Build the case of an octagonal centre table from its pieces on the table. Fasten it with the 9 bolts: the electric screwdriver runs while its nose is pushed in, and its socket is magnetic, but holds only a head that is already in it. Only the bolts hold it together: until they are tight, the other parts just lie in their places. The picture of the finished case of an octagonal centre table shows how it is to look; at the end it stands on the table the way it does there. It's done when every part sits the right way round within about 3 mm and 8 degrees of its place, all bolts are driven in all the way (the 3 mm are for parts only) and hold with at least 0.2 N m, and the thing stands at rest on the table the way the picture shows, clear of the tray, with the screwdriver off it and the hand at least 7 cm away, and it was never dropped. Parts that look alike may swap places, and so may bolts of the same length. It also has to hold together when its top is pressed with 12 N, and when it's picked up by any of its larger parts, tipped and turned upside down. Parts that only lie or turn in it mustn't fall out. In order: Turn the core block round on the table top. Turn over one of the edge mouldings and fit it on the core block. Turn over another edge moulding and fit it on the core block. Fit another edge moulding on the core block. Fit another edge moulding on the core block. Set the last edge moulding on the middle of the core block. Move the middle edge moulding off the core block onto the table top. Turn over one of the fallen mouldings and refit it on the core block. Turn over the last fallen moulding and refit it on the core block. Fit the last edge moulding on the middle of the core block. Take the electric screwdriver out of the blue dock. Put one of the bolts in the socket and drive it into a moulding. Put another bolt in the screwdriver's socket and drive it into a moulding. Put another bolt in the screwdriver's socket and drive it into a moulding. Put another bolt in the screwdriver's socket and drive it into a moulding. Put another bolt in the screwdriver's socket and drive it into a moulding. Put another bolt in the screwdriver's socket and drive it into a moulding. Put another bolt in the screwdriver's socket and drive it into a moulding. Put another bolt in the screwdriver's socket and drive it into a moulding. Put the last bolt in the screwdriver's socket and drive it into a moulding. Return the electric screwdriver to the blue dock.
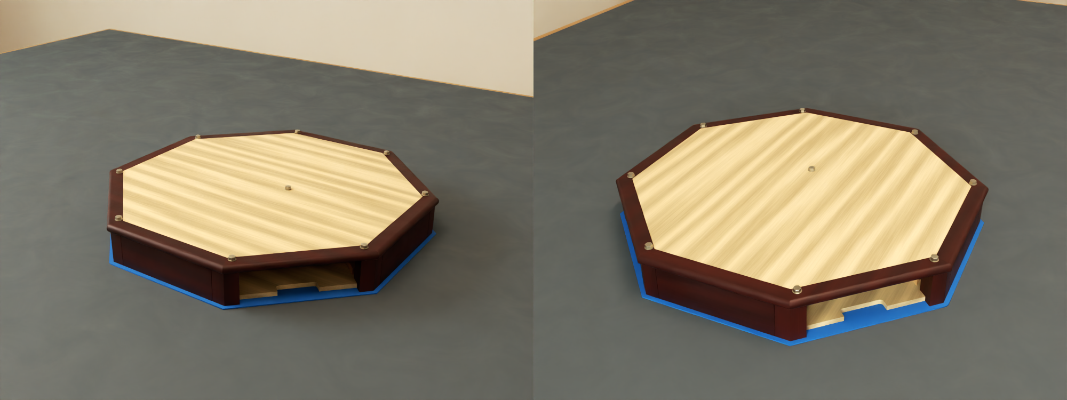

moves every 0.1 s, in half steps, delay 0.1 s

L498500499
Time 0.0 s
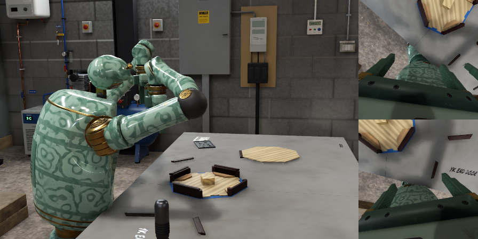C510 R478582632499600500529500404110e508548570 L462568689500600499529499404110e447537755

hold
R498498499
hold
hold
L500498500
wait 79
L498500499500502500500
L497504496497504501500e496500503
L497506494495508502500
L495508493494510503500e493498505
L494510490491512504500e487494507
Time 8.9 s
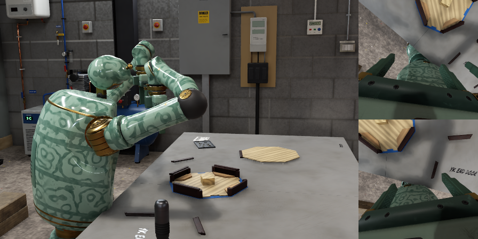C510 R478582632499600500529500404110e508548570 L462569688499600497524497403110e446537756

L492512485489514503500e489498508
L493514483486516504500e489500508
L492514477483518507500e485500510
L487514473477518508500e483500511
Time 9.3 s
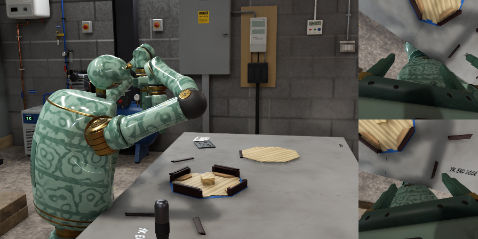C510 R478582632499600500529500404110e508549570 L461572685494599488513489401110e444537758

L485512469473516508500e481500515
L485508465468514508500e480500516
L484506457464512508500e478500515
L486502454459510508500e477502517
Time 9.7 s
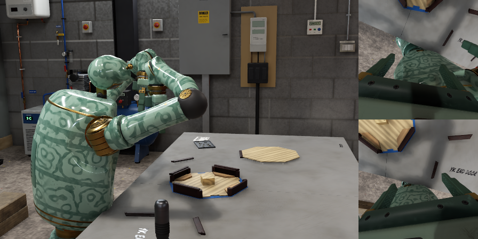C510 R478582632499600500529500404110e508548570 L457575676485593466502466406110e439536761

L491492450455504507500e474504518
L495482447451498507500e472504519
L504472446446490507500e472506521
L517460448444482506500e473506520
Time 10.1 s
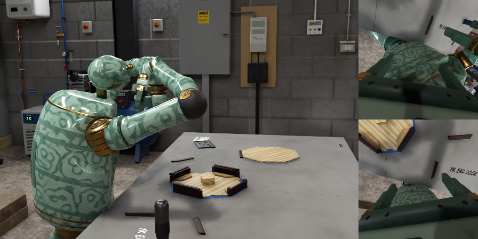C510 R478582632499600500529500404110e508548570 L456572666481577439504439421110e434537764

L531450451443472508500e474508518
L551438460441460511500e475508516
L573426471441450516500e478508515
L590424485445442522500e485506510
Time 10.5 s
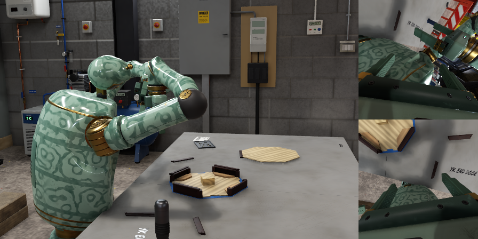C510 R478581632499600500529500404110e508548570 L468558655499538408528411463110e429538767

L607428504448438529500e492506507
R500500500 L619436524452434533500
L623450542456430540500
L622468557460430544500
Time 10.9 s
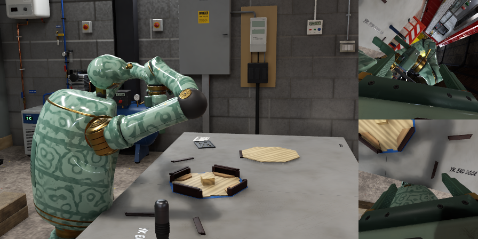C510 R478582632499600500529500404110e508548570 L490546658534512407553416509110e428539768

L617492573465430547500e499496497
L607516583469430549500
L594542594475430555500e504504500
L572556598479434555500e503502499
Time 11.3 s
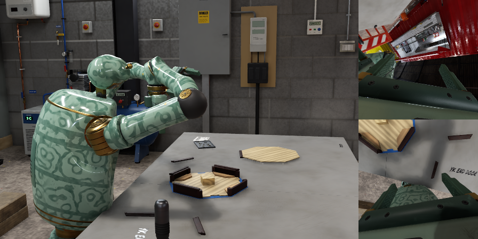C510 R478582632499600500529500404110e508548570 L514546675573511433561446558110e429539768

L550572597485438558500e503500499
L528580595489442558500e504498497
L507588588494446558500e504498497
L489592583495450559500e505498496
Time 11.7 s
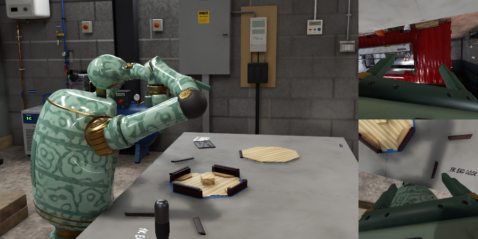C510 R478582632499600500529500404110e508548570 L524563696585540466545478587110e429539768

L472588576497454560500e505498496
L458582568498458558500e505500498
L449576561499462556500e507502499
L444568554500466555500e507504499
